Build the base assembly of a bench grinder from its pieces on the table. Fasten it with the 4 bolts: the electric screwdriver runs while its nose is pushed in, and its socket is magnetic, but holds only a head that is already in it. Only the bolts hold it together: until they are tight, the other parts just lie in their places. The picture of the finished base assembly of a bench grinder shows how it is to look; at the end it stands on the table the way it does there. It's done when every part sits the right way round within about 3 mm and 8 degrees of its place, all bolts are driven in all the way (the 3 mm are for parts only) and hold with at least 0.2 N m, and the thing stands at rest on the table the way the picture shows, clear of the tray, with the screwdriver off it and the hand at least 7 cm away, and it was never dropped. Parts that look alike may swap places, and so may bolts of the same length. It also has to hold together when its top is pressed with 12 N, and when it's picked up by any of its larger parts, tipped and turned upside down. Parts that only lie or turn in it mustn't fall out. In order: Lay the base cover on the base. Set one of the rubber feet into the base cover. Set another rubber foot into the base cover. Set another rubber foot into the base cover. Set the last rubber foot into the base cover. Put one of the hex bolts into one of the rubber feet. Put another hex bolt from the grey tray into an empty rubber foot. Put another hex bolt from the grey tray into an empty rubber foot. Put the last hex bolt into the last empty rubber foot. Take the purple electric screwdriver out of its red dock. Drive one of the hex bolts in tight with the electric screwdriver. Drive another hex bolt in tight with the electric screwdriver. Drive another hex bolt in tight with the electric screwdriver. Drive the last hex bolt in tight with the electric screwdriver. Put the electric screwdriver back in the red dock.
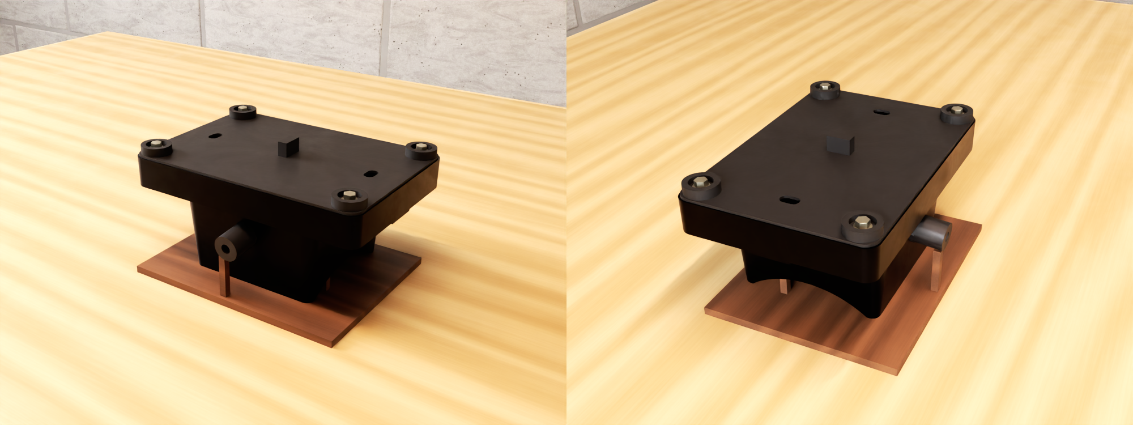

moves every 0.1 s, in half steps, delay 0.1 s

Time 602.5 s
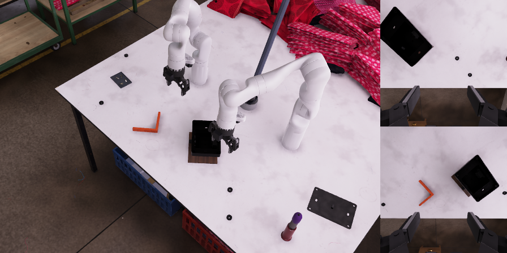C552 R494811553500600500573500431085e501722631 L545821483500600500572500431085e620727502

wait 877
R500496500 L500496500
R496484503 L505484498
R488478506500502500497 L517476497500500500496
R465496517500504500500 L545492489500498500500
R442524528500508500494 L574516480500494500492
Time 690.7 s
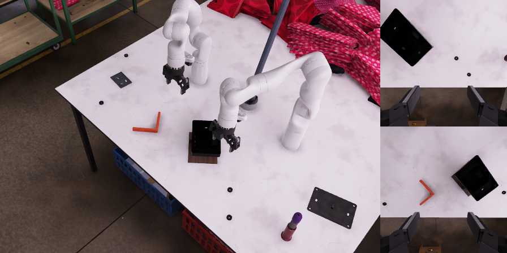C552 R493808554500600499572500431085e501722632 L546818483500600500572500431085e621726503

R425546535500510500500 L593530474500494500500
R421552535500512500496 L598532476500494500496
R417554538500512500500 L601538476500494500500
R417552538500512500497 L601538476500494500496
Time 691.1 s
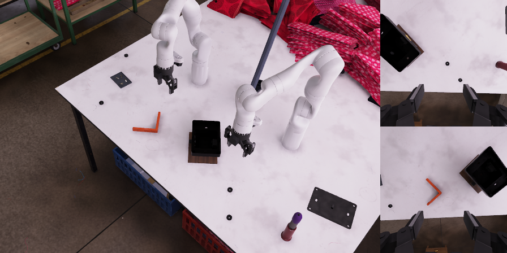C552 R479816560500600500568500426074e498722635 L563823478500600499574499433072e633722508

R418552540500510500500 L602538474500494500500
R419552539500510500496 L601536476500494500495
R419552539500512500500 L601536476500494500500
R423550536499512502497 L595534477500494500496
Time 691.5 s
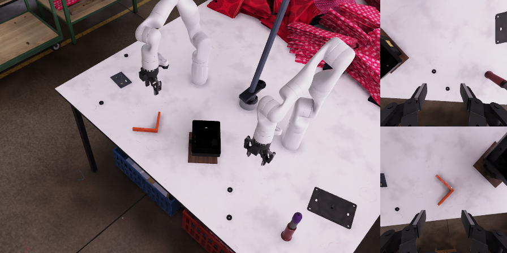C552 R462827568500600500562500421067e492723637 L584831473500600499577500436062e642719516

R432542534499510502500 L586530479500494500500e531498509
R444536528499508502500 L572526484500496500500e543502494
R448532526500506500496 L565524485500496500496e550506484
R442538528500508500500 L570526483500496500500e557510479
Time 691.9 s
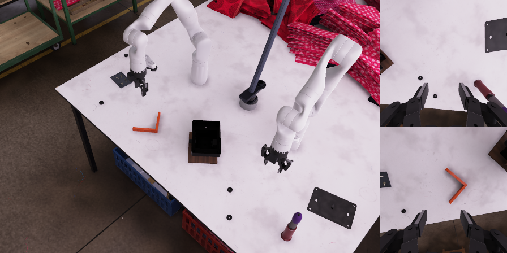C552 R448836575500600500556500417064e485726638 L602838469500600499580500439058e649719518

R436540531500508500497 L578528480501496498496e562512477
R433544532499510502500 L588532478500494500500e569516478
R424548537499510502496 L595536477500494500495e577520479
R421550535499510502500 L600538477500494500500e583526480
